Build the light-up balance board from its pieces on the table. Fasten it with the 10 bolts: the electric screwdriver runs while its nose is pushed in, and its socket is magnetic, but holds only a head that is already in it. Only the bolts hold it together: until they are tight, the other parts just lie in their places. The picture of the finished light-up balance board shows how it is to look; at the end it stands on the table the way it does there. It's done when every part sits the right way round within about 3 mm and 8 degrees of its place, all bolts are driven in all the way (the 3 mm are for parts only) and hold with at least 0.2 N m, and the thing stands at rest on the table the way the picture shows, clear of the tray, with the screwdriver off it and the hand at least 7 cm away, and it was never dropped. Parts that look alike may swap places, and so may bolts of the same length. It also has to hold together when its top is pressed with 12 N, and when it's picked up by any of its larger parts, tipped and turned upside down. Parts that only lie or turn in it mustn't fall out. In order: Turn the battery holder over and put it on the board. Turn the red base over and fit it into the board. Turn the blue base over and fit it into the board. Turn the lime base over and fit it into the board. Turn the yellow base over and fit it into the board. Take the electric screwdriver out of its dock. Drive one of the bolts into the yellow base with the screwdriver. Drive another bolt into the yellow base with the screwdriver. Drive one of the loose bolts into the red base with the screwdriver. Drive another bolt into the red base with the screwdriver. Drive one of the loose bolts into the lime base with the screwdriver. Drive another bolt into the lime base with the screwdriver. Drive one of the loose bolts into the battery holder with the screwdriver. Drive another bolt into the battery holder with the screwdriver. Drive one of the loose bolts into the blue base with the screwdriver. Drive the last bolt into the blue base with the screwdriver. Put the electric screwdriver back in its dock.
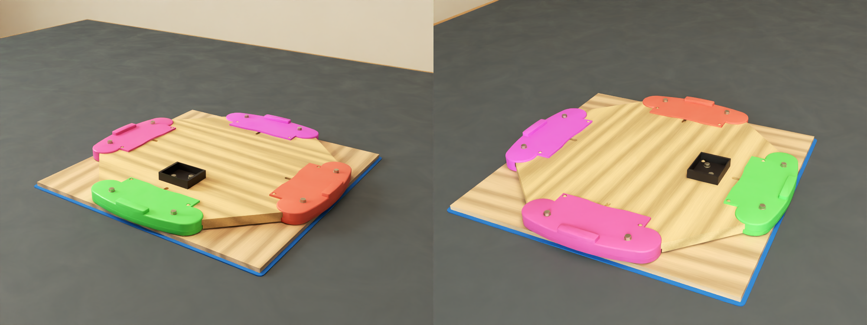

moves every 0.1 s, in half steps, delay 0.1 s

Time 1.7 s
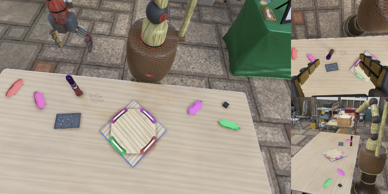C563 R426645387500600500600500492132e505526436

R502496501
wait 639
B500505500
B499515500
R507496502 B499526500
B499536500
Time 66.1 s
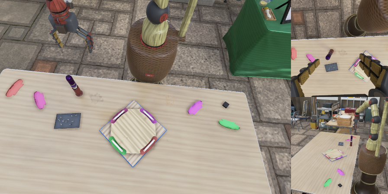C563 R428645387501600500600499492132e507526436

B498545500
B498553500
B498559501
B498563501
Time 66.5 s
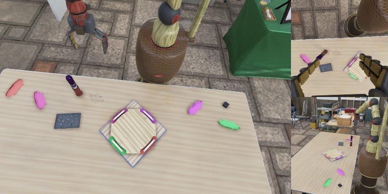C563 R447645387500600500600500492132e526526436

B497566500
B497567500
B497566501
B498563501
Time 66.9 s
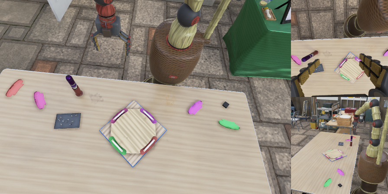C563 R475645385500600500600500492132e553526434

B498558500
B498551500
B498543500
B499534500
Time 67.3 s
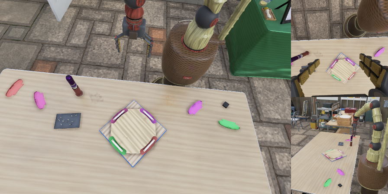C563 R502645384500600500600500492132e581526433

B499524500
B499514500
hold
hold
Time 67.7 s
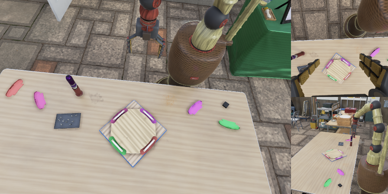C563 R511644384500600500600500492132e588526433

hold
hold
hold
hold
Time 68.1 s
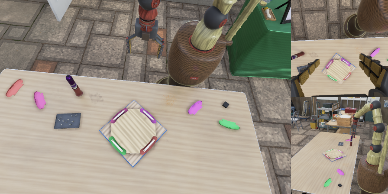C563 R510645384501600500600500492132e588526433

hold
hold
hold
hold
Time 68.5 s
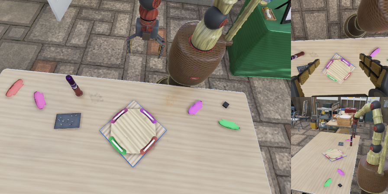C563 R510645384500600500600500492132e588526433

hold
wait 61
R502500501
R502512501e498516499
R503526503e498532499
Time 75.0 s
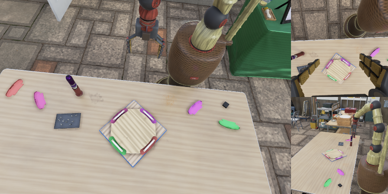C563 R510645384500600500600500492132e588527433

R503540503e500546498
R502546501e500554498
R502556501e498562499
R502562501e500568498
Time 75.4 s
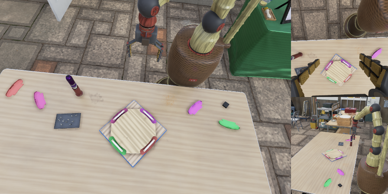C563 R510654384500600500600500492132e588535433

R503564503e500570498
R503562503e500568500
R502558501e500562498
R502550501e498554499
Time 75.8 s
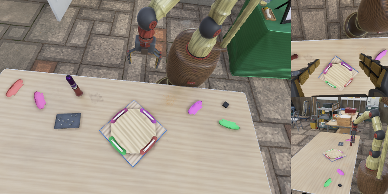C563 R510669384501600500600499492132e588553433

R502538501e500542498
R502524501
R500508502e498514499
R500500502
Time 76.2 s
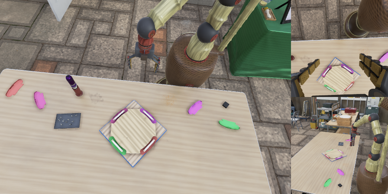C563 R510677384500600500600500492132e588558433

hold
hold
hold
hold
hold
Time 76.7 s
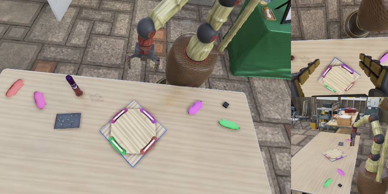C563 R510677384500600500600500492132e588559433

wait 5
R506498499500500500460
R514500490500502502460
R526506481500506502460
R538510470503510503500
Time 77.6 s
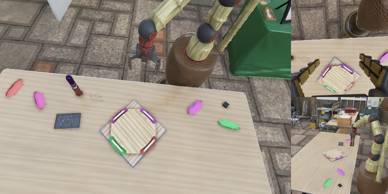C563 R512678382500600501600500491132e589559433

R553514458503512503500
R569520448503514503460
R579524445501516504460
R583524446501514504460
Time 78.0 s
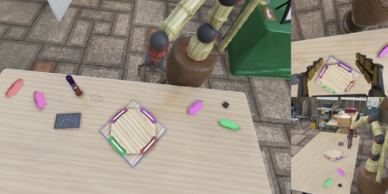C563 R524682373497600504598504481108e592559431

R586520448499514504460
R587516452499514504460
R590514455497512505463
R593516458497512505500
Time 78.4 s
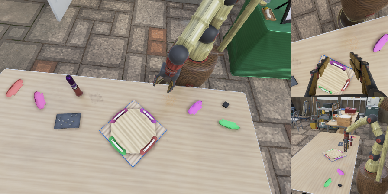C563 R544687360492600505595509470067e598559428

R594518464497512503500
R594520471496510501500
R597520474496510501500
R599518477495510503500
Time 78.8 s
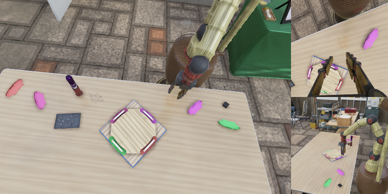C563 R561691354489599504592511463048e602560427

R599516477494510501500
R598514480494510501500
R599518484496510501500
R600522489496508499500
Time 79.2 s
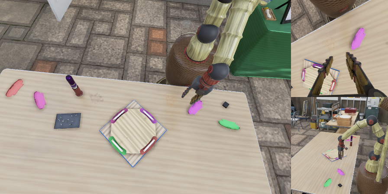C563 R582695349486599502589514456048e607560427

R599522492494508500500
R596518495494508500500
R597518499494510500500
R599520502493510498500
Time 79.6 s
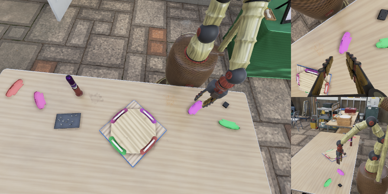C563 R606701347484599500585514449048e613562424

R602522505493508498500
R601522508493508498500
R600524512493510498500
R597522517493510498500
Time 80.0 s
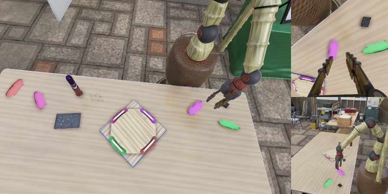C563 R627706348483598496581512443048e619564422

R595524524493508496500
R591524527493508496500
R590526529493510496500
R587528528492510494500
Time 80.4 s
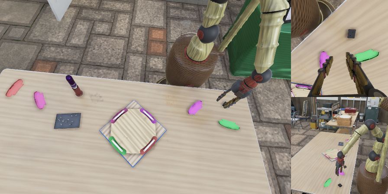C563 R645711352482598492578509438048e624566421

R583532529494510493500
R579532534494510493500
R566538535494510493500
R550542529494508493500
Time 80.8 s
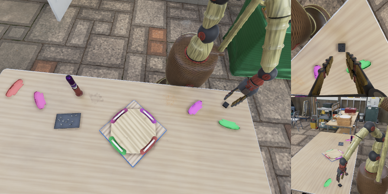C563 R664720359484598488572503431048e634570420

R531542517
R512538507499502496500
R502528501
R498518500
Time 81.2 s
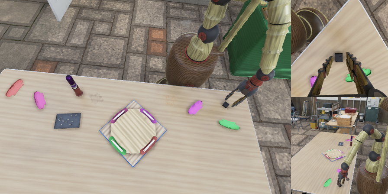C563 R668727361486598487571501429048e638574417

R498508500
hold
hold
hold
hold
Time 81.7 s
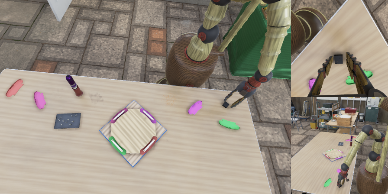C563 R668729361486598487571500429048e639576416

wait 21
R496498501
R496500501
R494504501
R494508501
R494510501
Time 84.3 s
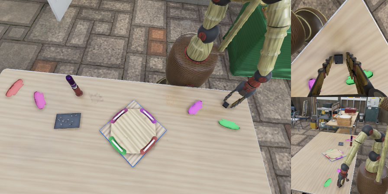C563 R667731361486598487571500429048e639576415

R494508501
R495504503
hold
hold
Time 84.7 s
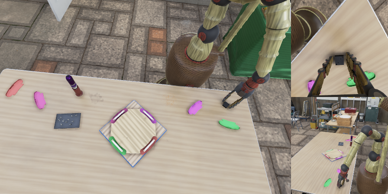C563 R667733361486598487571500429048e639577414

R498496500
R498496500500498498474
hold
R499496502500500500500
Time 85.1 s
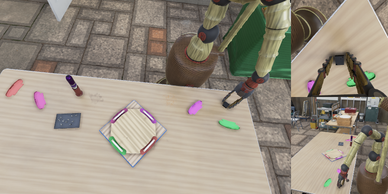C563 R667733361487598487571500430048e639577414

R499498502
hold
hold
hold
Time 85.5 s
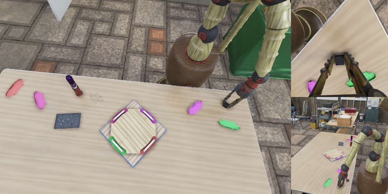C563 R667733361487598487571500430033e639577414

hold
hold
hold
hold
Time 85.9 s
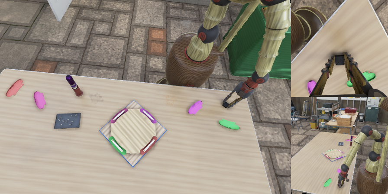C563 R667733361487598487571500430033e639577414

hold
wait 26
R498492500
R498486500
R498476500
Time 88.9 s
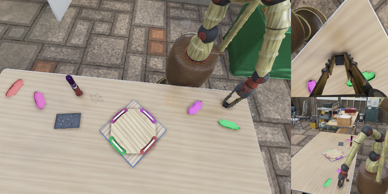C563 R667732361487598487571500430033e639577415

R496464501500498502500
R491454498503496503500
R482454492504492507500
R468460485507488513500
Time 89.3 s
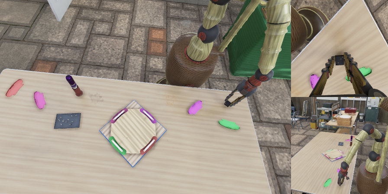C563 R666725360486598487573502431033e636573417

R453472479513482519500
R444484475516478523500
R440490474516476523500
R436492477516476523500
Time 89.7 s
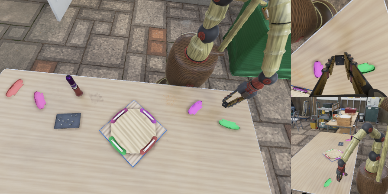C563 R656720355475597494580518443033e635572414

R435492479518476522500
R434494481522476521500
R431492480524476521500
R427492481523476519500
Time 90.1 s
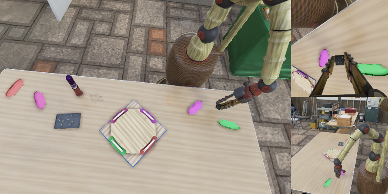C563 R640719350460591504585539464033e636574405

R427492481523478519500
R428494485525478518500
R429492489527480518500
R429490489529480516500
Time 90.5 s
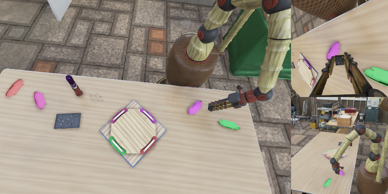C563 R627718347449585512584552484033e635576399

R427492487530480513500
R425496490530482513500
R427496489530484513500
R428498493530484511500
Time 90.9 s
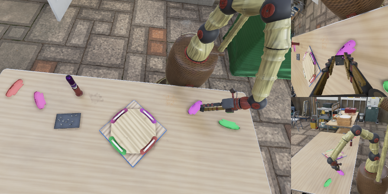C563 R612717344440577523580560507033e633580390

R427498496531484509500
R426498500533486508500
R428500501533486508500
R433500502534488506500
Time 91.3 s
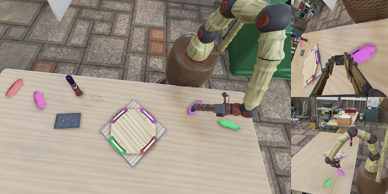C563 R597716343433567534575560529033e629585381

R435500506534488506500
R434498506534490504500
R434498508536490503500
R436498510537492501500
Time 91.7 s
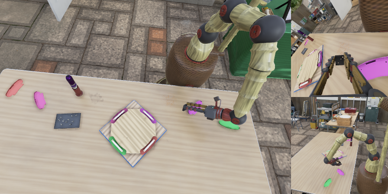C563 R582717344429553546570550551033e623593371

R438498509537494501500
R438496509535494501500
R438498509537496499500
R441498511536496497500
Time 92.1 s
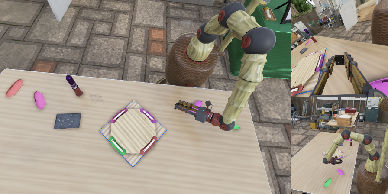C563 R571716345427541555568536564033e618599365

R441500513536498497500
R446500514536498497500
R450504513534500496500
R455510511530500495500
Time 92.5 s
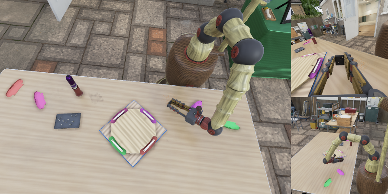C563 R558717348428526565569512571033e609609357

R463518509524500496500
R475526506516500498500
R485532506510500500500
R493530504
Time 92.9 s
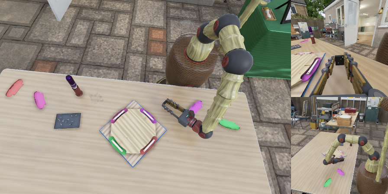C563 R552722349429519568570501572033e605616354

R497522503
R499512502
hold
hold
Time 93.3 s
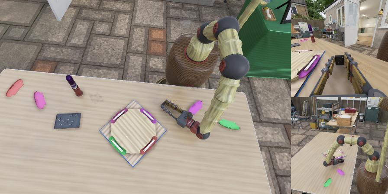C563 R551727349429518568569501572033e604621351

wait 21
R499498502
R501504504
R501510504500500498500
R500512502
